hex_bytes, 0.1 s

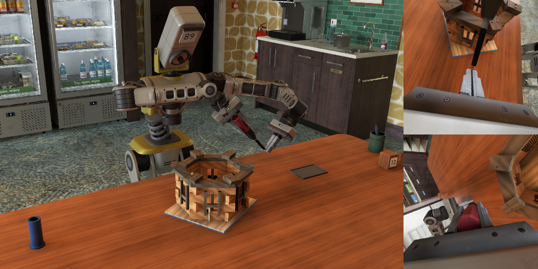R 166 529 1543, 68 72 13, -69 69 -23, 30. L 277 653 1628, -58 75 -32, -54 -6 84, 2. Base. Camera 827, 0 34 94, 100 -1 0

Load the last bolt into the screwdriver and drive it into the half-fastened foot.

800800800800800800FFF814800806800800800FEE800800800
